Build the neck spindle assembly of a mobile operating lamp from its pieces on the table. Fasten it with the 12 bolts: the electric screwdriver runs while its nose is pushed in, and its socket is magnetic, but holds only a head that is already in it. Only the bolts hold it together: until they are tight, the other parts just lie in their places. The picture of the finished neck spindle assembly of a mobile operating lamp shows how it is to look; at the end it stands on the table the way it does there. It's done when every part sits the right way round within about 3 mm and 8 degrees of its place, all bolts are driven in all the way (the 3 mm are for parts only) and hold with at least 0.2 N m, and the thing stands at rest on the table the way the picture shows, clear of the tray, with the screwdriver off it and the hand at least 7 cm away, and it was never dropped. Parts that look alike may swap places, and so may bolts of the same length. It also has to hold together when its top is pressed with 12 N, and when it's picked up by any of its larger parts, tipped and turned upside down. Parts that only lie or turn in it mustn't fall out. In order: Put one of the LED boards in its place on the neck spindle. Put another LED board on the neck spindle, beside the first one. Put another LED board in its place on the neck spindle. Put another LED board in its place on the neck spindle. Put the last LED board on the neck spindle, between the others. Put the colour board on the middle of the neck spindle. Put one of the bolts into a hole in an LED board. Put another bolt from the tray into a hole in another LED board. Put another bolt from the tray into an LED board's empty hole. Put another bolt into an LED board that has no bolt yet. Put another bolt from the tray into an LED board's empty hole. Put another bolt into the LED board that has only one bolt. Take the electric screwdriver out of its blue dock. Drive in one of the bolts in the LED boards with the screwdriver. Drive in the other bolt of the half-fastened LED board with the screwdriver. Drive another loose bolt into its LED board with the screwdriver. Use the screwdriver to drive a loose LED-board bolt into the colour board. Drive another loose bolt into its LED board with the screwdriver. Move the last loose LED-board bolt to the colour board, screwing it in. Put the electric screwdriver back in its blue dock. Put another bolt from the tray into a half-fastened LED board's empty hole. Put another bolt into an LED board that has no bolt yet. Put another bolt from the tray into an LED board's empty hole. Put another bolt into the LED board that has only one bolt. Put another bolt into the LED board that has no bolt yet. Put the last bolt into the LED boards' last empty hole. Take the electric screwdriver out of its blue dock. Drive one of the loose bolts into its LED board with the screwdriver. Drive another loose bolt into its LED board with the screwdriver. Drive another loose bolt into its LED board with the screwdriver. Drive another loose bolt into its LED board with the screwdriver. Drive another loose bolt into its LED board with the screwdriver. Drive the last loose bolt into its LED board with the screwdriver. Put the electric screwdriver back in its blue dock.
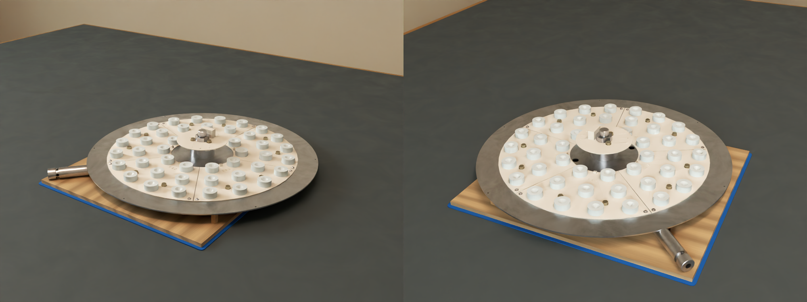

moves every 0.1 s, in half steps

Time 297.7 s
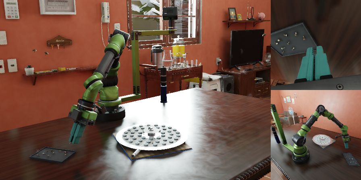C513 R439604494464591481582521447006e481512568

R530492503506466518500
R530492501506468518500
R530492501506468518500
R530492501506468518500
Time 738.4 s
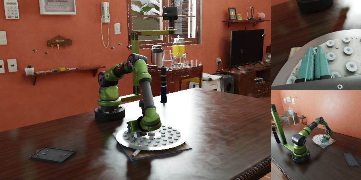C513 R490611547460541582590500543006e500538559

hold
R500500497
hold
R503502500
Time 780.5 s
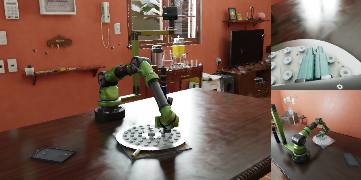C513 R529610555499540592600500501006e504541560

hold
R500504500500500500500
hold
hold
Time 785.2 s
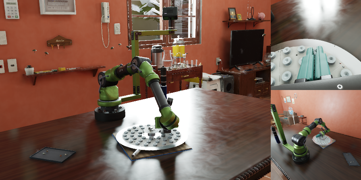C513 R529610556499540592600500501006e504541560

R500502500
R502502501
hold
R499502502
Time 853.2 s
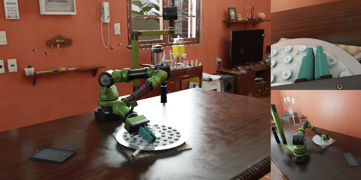C513 R514610508559541430424499435006e533554594

R499500502
hold
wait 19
R500502500
hold
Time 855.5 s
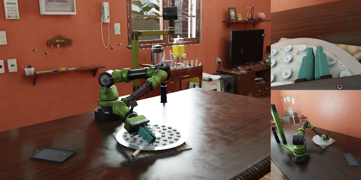C513 R514610508559540430424499435006e533554594

R500502500
R500502500
hold
R500502500
R501502498
hold
R500502503
hold
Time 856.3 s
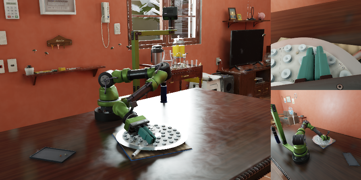C513 R514611508559540430424499435006e533554594

R497502500
R497502498
R500502497
R501500498500500500500e502508501
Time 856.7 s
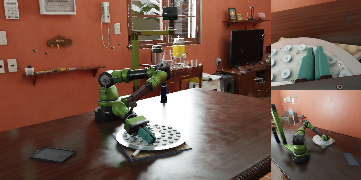C513 R513611508560540431424500435006e533554593

R502500501
hold
R499500502
hold
R500502503
R502502501
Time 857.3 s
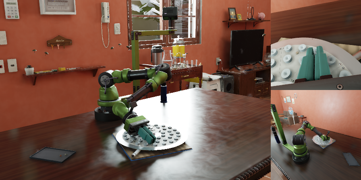C513 R514611508560540430424499435006e533555594

hold
hold
hold
hold
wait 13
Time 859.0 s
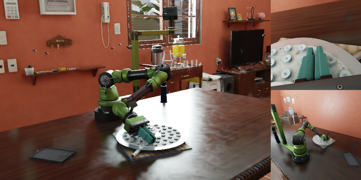C513 R514611508560540430424499435006e533555594

R502502501502500501514
R502504501502500501506
hold
hold
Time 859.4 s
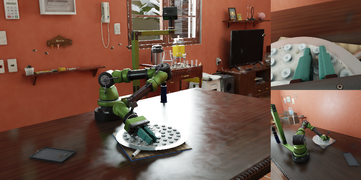C513 R514611508559540430424499435012e533555594

hold
hold
hold
R500498500
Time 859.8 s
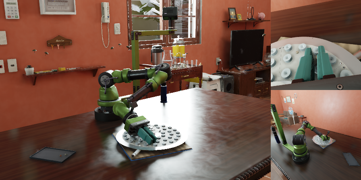C513 R514611508559541430424499435012e533555594

R500496500
R498494499
R497492500500500500512
R496490502
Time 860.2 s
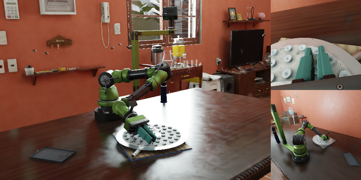C513 R513610508559541430424499435012e533554594

R496488502
R496488505
R498488506
R499490504
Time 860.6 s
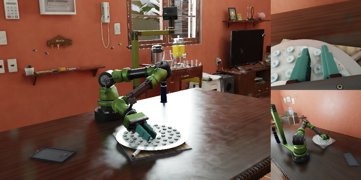C513 R513607509559541430424499435024e533552595

R499492502
hold
hold
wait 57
R497494498
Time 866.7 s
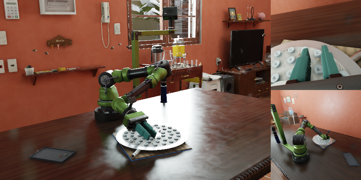C513 R512606509559541431424499435024e533552595

R491484495499504504500
R482478494499512512500e503486522
R472480493499518517500
R461484492500522520500
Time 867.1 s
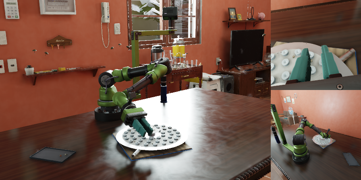C513 R507602508548545425418492443024e533549599

R454486487500526520500
R448488485498530522500
R447490484498532522500e508506529
R441492484498532522500
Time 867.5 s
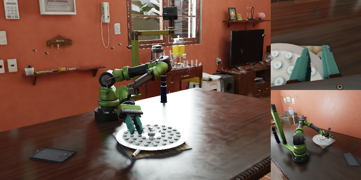C513 R498600505526550417411479459024e534547605

R437494486500532520500
R429494487502532517500
R420496485503534515500
R414498486507534511500
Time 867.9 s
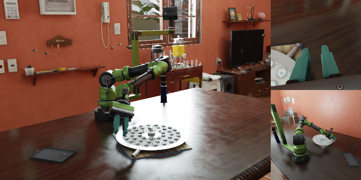C513 R482599502498553415407467482024e534547605

R410502488511534506500
R411506491516534500500
R415510494519530495500e456438440
R422512495523526490500
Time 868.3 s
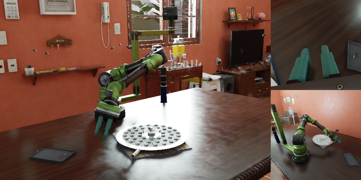C513 R460600500477564427405469503024e527536593

R431512497526524487500e426420439
R441512497527520485500
R448514495528518484500e426446449
R452514496528516484500
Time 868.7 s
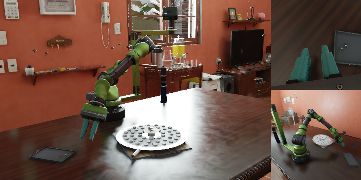C513 R448603498476580445403479512024e511521581

R456514501529516482500
R459514503529516482500
R463514502529516482500
R468514502529514482500
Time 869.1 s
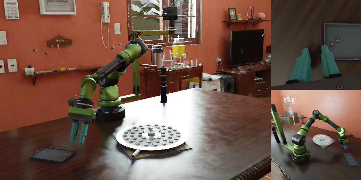C513 R439606498482592466403489520024e502523570

R468516505529512482500
R469518506529512482500
R472520506529512482500
R477520507528512484500
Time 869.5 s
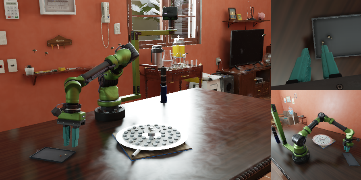C513 R433610499493599489404496527024e491528559

R479518507524510486500
R483518505517508488500
R489520501512504491500
R493516499508502496500
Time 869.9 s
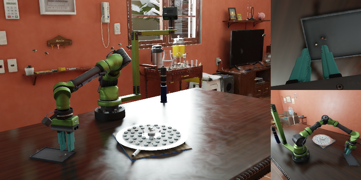C513 R430614500501600501405500532024e482533553

hold
hold
hold
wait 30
R499502502501500498487
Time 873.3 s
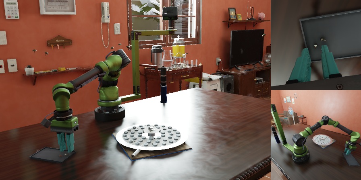C513 R429615500501600502405500532024e481534552

R499504502501498498500
R497508500500496500500
R497510500500496500500
R499510502
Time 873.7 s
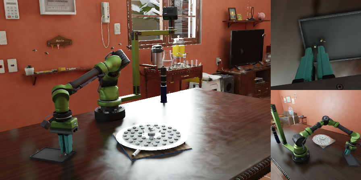C513 R429616500501600503405500530011e480534551

R500510500500498500500
R500510500
R500508500
R500506500
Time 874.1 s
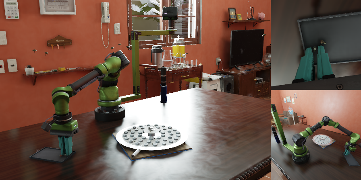C513 R429618501501600503404500529011e480535551

R499504502
R499504502
R500504500
R501504498500500500489
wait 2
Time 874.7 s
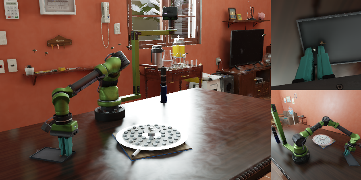C513 R429619501501600503404500529011e480536551

hold
hold
hold
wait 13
R499502502
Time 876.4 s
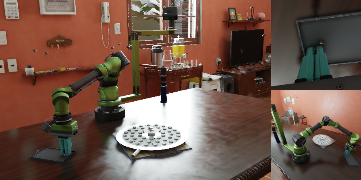C513 R429619501501600503404500529006e480536551

R491500505
R477498510
R466498514
R465498516
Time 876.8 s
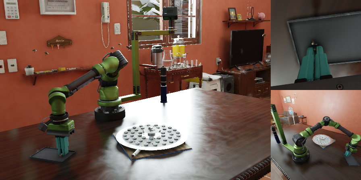C513 R424619503501600503404501529006e478535550

R472498513
R481500508
hold
hold
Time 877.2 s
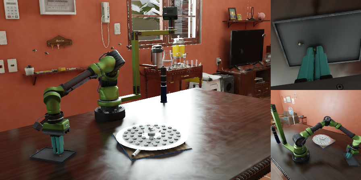C513 R420619505501600503404501529006e475534550

R498502499
R498502499500500500514
R500502500500500500506
R500500500
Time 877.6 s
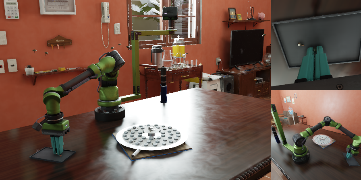C513 R420619504501600503404501529010e475535550

hold
R500498500500502500512
R498488499501502498500
R497484495504506498500
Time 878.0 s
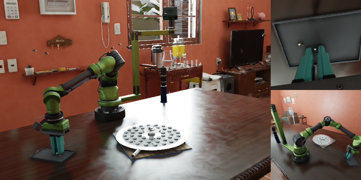C513 R420618504502600503405501530012e475534550

R493488489507516498500
R492494484508522496500
R491496483508522496500
R495496483507520498500
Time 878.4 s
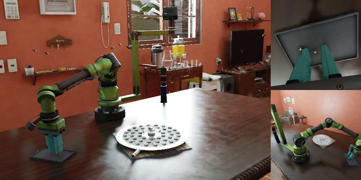C513 R418616502504600507409501541024e470538548

R497496488505514497500
R498498493504508498500
hold
R500500500500502500500
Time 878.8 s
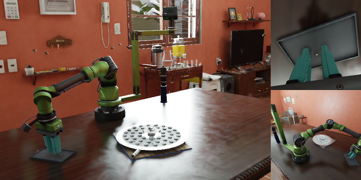C513 R417615500507599511413500549024e467540546

hold
hold
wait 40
R500500500500500500487
R500500500500498500500
